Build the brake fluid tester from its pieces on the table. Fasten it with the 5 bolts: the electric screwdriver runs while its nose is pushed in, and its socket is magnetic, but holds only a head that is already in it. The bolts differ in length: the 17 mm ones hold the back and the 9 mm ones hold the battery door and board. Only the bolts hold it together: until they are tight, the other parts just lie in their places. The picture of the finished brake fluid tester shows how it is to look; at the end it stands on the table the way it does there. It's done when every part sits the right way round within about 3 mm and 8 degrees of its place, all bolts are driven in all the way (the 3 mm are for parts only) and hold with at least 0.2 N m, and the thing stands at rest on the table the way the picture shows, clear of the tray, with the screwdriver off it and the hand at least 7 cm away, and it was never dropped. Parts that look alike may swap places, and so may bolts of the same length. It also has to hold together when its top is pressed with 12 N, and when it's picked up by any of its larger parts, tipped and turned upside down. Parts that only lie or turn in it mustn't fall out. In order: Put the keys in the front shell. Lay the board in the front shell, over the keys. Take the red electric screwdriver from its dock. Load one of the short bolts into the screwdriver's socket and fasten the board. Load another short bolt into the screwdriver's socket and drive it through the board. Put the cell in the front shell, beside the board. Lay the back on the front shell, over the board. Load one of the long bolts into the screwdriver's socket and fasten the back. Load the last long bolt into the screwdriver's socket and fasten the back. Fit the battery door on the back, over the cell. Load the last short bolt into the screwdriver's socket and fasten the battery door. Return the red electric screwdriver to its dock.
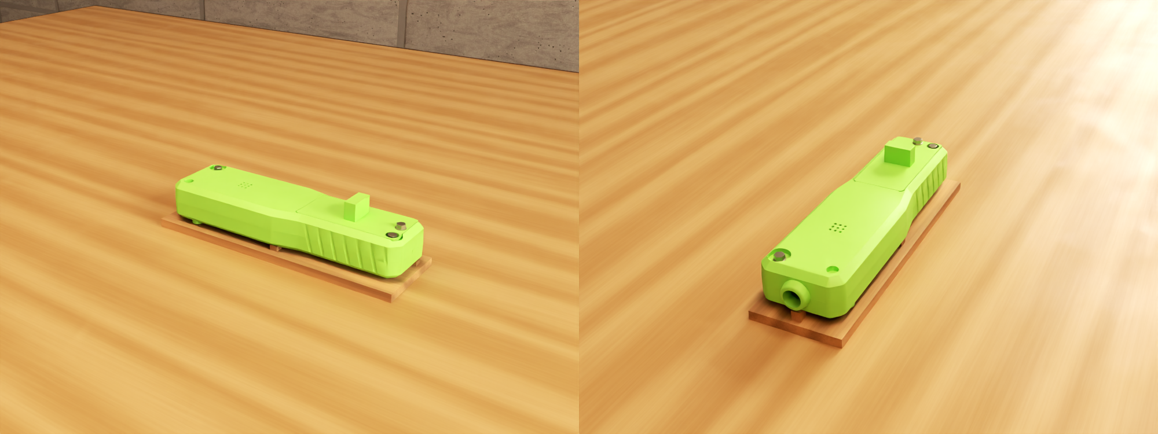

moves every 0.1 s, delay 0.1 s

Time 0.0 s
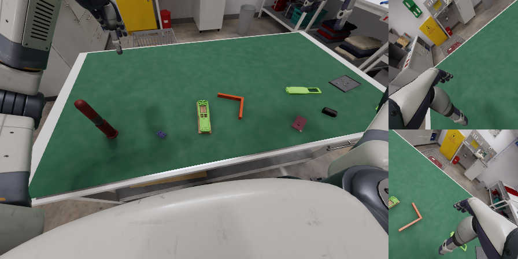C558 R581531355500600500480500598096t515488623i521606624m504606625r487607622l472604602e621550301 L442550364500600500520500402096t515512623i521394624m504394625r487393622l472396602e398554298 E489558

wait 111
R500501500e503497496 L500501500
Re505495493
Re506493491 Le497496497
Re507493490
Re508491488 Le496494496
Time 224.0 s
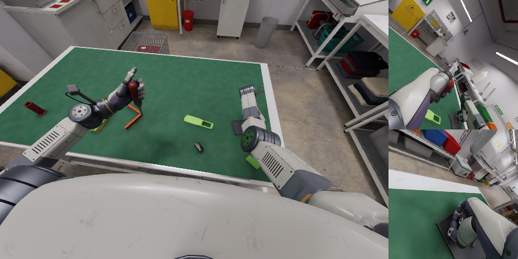C560 R589666351504600493559492420000t518540604i519554606m506543566r490540559l479540553e556602296 L458586341600500503503500400000t567405579i521453587m505458583r489461578l470447580e372592243 E509560

Rt500500501i500500501m500501502r500501501
Rt500502500i500497500
Rt500505498i500495498m500500499r499501499l500500499
Rm500500498l500501498
Rt501506498i501495498m500500497r500501498
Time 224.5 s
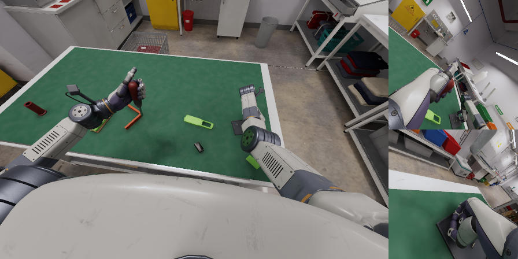C560 R589666351504600493559492420000t518540604i519554606m506544566r490542559l478541553e556602296 L458586341600500503503500400000t567405579i521453587m505458583r489461578l470447580e372592243 E509560

Rm500501498r500501498
Rr500501498l500500499
hold
Rm500500499
hold
hold
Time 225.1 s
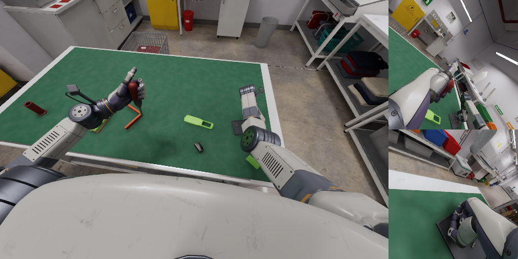C560 R589666351504600493559492420000t518541605i519554607m506545563r490543556l478541551e556602296 L458586341600500503503500400000t567405579i521453587m505458583r489461578l470447580e372592243 E509560

R501502499e504501499
R501501499
R501500499
R500499500e504503499
R500497500
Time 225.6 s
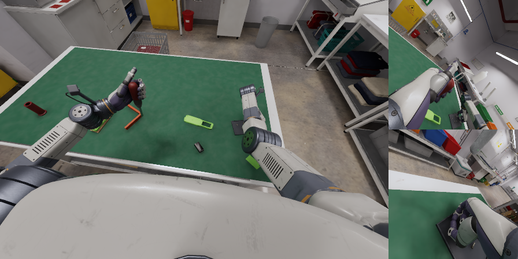C560 R589666351504600493559492420000t518541605i519554607m506545563r490543556l478541551e557603295 L458586341600500503503500400000t567405579i521453587m505458583r489461578l470447580e372592243 E509560

R501494499
R500490499
R500487500
R500486500e494500500
R500489500
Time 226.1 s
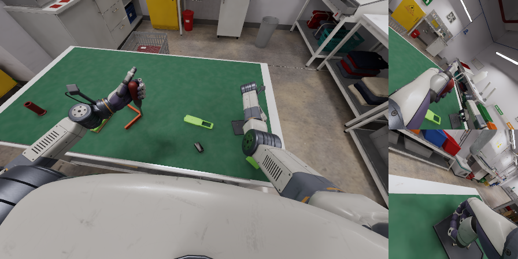C560 R589660350504600493559492420000t518541605i519554607m506545563r490543556l478541551e557604294 L458586341600500503503500400000t567405579i521453587m505458583r489461578l470447580e372592243 E509560

R500494499e493499500
hold
R500499500
hold
hold
hold
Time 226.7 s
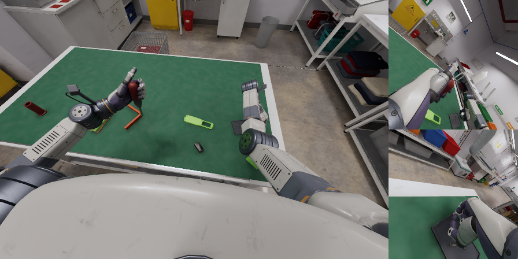C560 R589659350504600493559492420000t518541605i519554607m506545563r490543556l478541551e555604294 L458586341600500503503500400000t567405579i521453587m505458583r489461578l470447580e372592243 E509560

hold
hold
hold
hold
hold
hold
hold
hold
hold
hold
hold
hold
hold
hold
hold
hold
hold
hold
hold
hold
hold
hold
hold
hold
hold
hold
hold
hold
hold
hold
hold
hold
hold
hold
hold
hold
hold
hold
hold
hold
hold
hold
hold
hold
hold
hold
hold
Rt500506496
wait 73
Rt501506496
hold
hold
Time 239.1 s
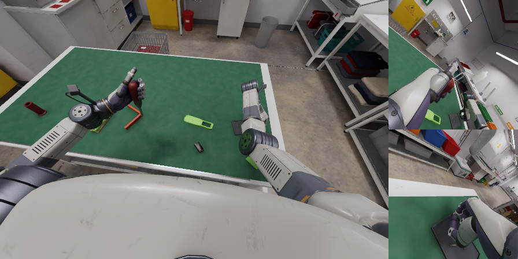C560 R589659350504600493559492420000t518541605i519554607m506545563r490543556l478541551e555604294 L458586341600500503503500400000t567405579i521453587m505458583r489461578l470447580e372592243 E509560

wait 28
Rt501508495i501493496
R500499500t502513491i502488492m500500501
R500497500t502515489i503486490
R500496500t502517489i503485490e495500501
R500497500t503517489
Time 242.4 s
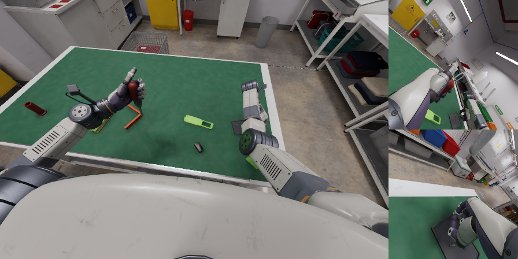C560 R589658350504600493559492420000t518541605i520554607m506545563r490543556l478541551e554604294 L458586341600500503503500400000t567405579i521453587m505458583r489461578l470447580e372592243 E509560

R500497500i503484490m500500499
R500497500
R500498500
R500498500t503517488
R500497500e496498501
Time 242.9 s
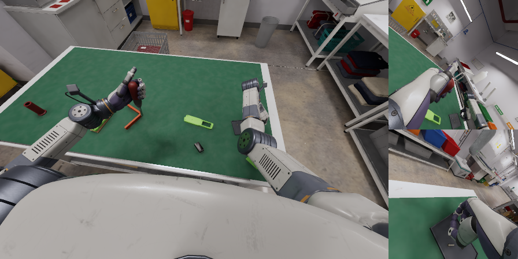C560 R589656350504600493559492420000t518541606i519554608m506545563r490543556l478541551e553604295 L458586341600500503503500400000t567405579i521453587m505458583r489461578l470447580e372592243 E509560

hold
R500497500
R500497499
R500497499e495499500
R501498499
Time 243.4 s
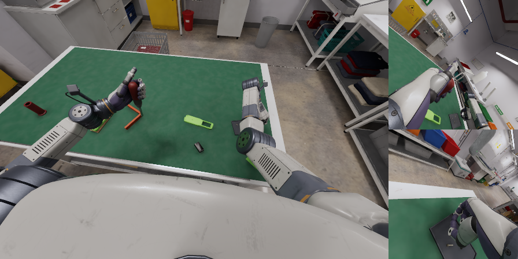C560 R589655350504600493559492420000t518541606i519554608m506545563r490543556l478541551e552603295 L458586341600500503503500400000t567405579i521453587m505458583r489461578l470447580e372592243 E509560

R501498500
R503498500500500498500
R505497501500500497500
R507496501500500496500
R508495500500500496500
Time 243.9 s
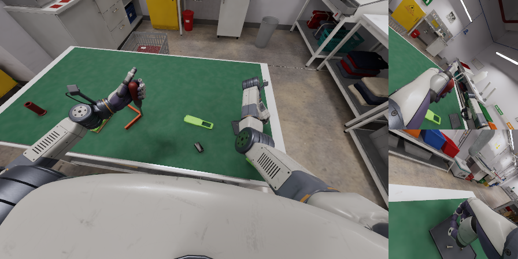C560 R591654351506600493559490420000t518541606i519554608m506545563r490543556l478541551e552603295 L458586341600500503503500400000t567405579i521453587m505458583r489461578l470447580e372592243 E509560

R509494499500500495500
R510494500500501495500
R511493501501501494500
R511492501501500494500
R511492499501500494500
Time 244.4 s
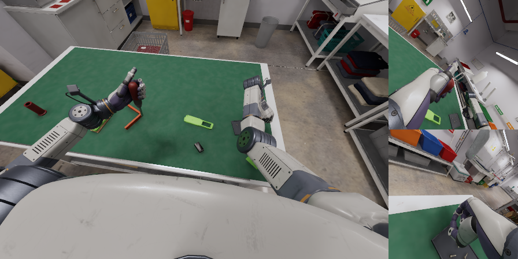C560 R596651351515599493557486419000t518541606i519554608m506545563r490543556l478541551e553603295 L458586341600500503503500400000t567405579i521453587m505458583r489462578l470447580e372592243 E509560

R511492499500500493500
R512491500500501493500
R511491501501501493500
R511491501501500493500
R511490500501500493500
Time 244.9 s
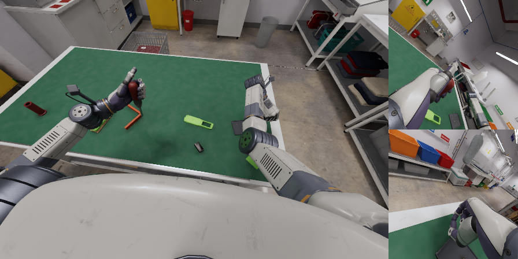C560 R602646351527596494554480419000t518541606i519554608m506545563r490543556l478541551e555604295 L458586341600500503503500400000t567405579i521453587m505458583r489462578l470447580e372592243 E509560

R511490500501500493500
R511490500500501493500
R511491500500501493500
R510490500501500493500
R509490500501500493500
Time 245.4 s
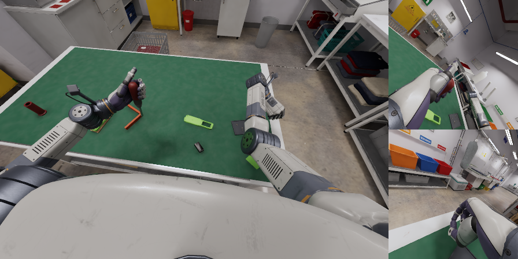C560 R608641351539592495551474418000t518541606i519554608m506545563r490543556l478541551e557604294 L458586341600500503503500400000t567405579i521453587m505458583r489462578l470447580e372592243 E509560

R509490500501500493500
R510490500501500493500
R509490500500500494500
R509489500500500494500e507500500
R508489500501500494500
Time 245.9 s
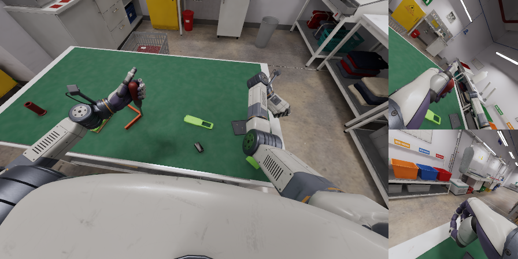C560 R613636351549587496548469418000t518541606i519554608m506545563r490543556l478541551e559604294 L458586341600500503503500400000t567405579i521453587m505458583r489462578l470447580e372592243 E509560

R508490500501500494500
R508490500501501494500
R509490501500501493500
R508489501500500493500
R507489500501500494500
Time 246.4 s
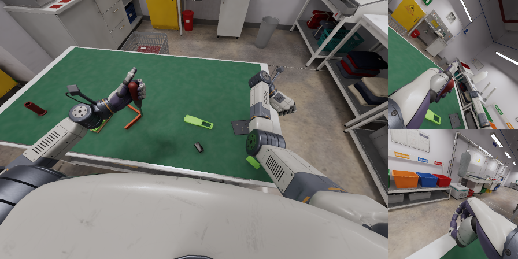C560 R618630352559581496543464417000t518541606i519554608m506545563r490543556l478541551e561604294 L458586341600500503503500400000t567405579i521453587m505458583r489462578l470447580e372592243 E509560

R506490500501500494500
R506490500501500494500
R506490500501500494500
R506490500501500494500
R506490500500500493500
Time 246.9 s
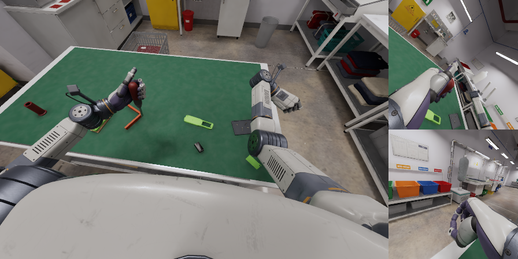C560 R621624352567574498539462416000t518541606i519554608m506545563r490543556l478541551e563604294 L458586341600500503503500400000t567405579i521453587m505458583r489462578l470447580e372592243 E509560

R506490500500500494500
R506489500501500494500
R506488500501500494500
R506488500501500494500
R506489500500500494500t503517487
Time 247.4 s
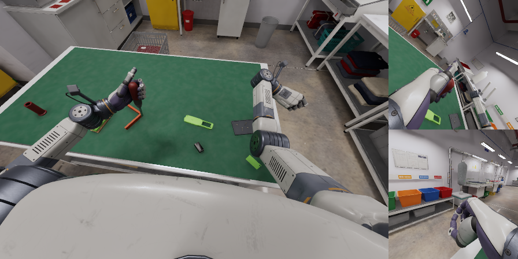C560 R624619352574567498535459416000t518541606i519554608m506545563r490543556l478541551e564604294 L458586341600500503503500400000t567405579i521453587m505458583r489462578l470447580e372592243 E509560

R505488500500500494500
R505489500501500494500
R505488500501500494500
R504489500501500494500e507501499
R504489500501500494500
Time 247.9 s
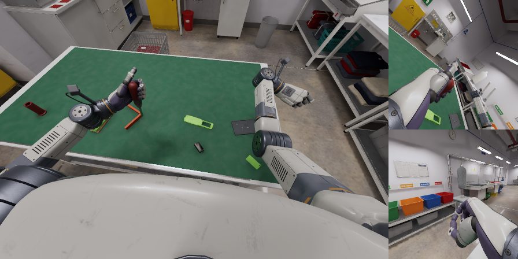C560 R627613352581559499531456416000t518541606i519554608m506545563r490543556l478541551e566604294 L458586341600500503503500400000t567405579i521453587m505458583r489462578l470447580e372592243 E509560

R503490500501500494500
R503489500500500494500
R502490499500499494500
R502494499
hold
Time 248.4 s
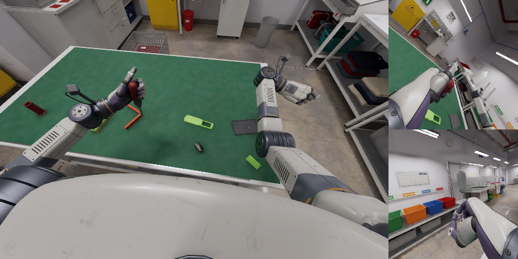C560 R629606352587549500526453415000t518541606i519554608m506545562r490543556l478541551e569604293 L458586341600500503503500400000t567405579i521453587m505458583r489462578l470447580e372592243 E509560

hold
hold
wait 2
R500497500500500498500
R502493501501500496500
R503489501501500495500
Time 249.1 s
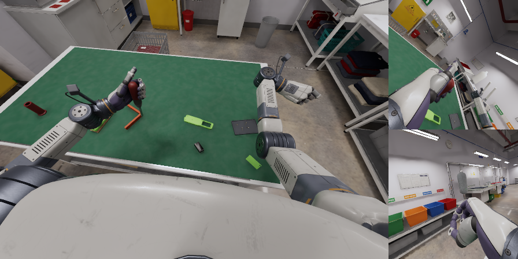C560 R629605352588547500525453415000t518541606i519554608m506545562r490543556l478541551e569604293 L458586341600500503503500400000t567405579i521453587m505458583r489462578l470447580e372592243 E509560

R503488501501500494500
R502489501500500494500
R502490500500500494500
R503489500501500494500
R503489499501500494500
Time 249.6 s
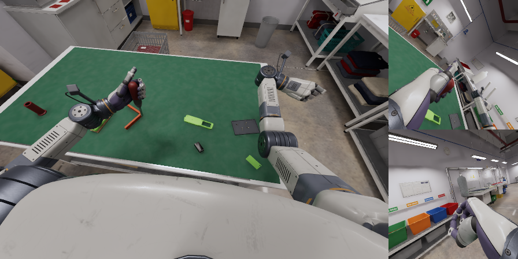C560 R631598353593537501520452415000t518541606i519554608m506545562r490543556l478541551e571603293 L458586341600500503503500400000t567405579i521453587m505458583r489462578l470447580e372592243 E509560

R502489499500500494500
R501489499500499494500
R500489500501499494500
R500489500501500494500
R500489501500500494500
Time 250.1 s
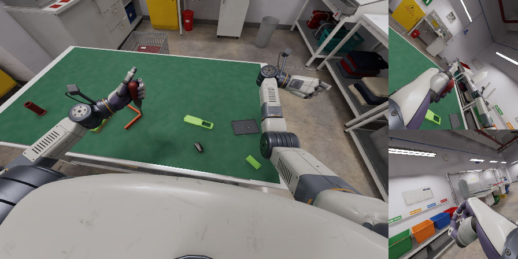C560 R632593353596528502516451414000t518541606i519554608m506545562r490543556l478541551e572603293 L458586341600500503503500400000t567405579i521453587m505458583r489462578l470447580e372592243 E509560

R501489500500500494500
R501490500501499495500
R500490500501499495500
R499489500500499494500
R499489500500500494500
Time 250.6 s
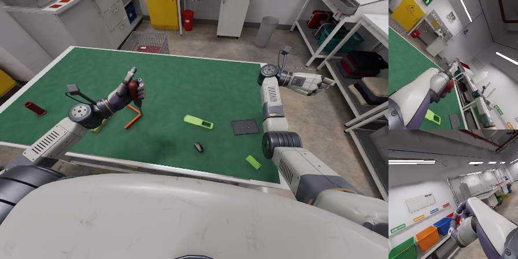C560 R632586353598517503511450414000t518541606i519554608m506545562r490543556l478541551e574603293 L458586341600500503503500400000t567405579i521453587m505458583r489462578l470447580e372592243 E509560

R500490500501500494500e507498500
R500490500501500494500
R500490500500499494500
R498489500500499495500
R498490500501499495500
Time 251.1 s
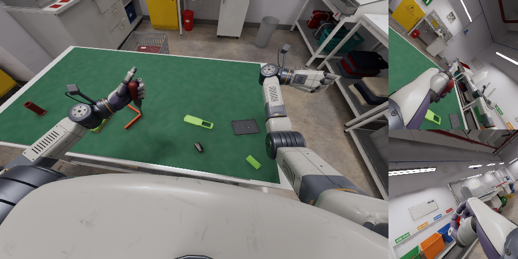C560 R631580353600507504507450414000t518541606i519554608m506545562r490543556l478541551e576603292 L458586341600500503503500400000t567405579i521453587m505458583r489462578l470447580e372592243 E509560

R498490500501500494500
R498490500500500494500
R498489500500500494500
R499490500501499494500
R498491500501499494500
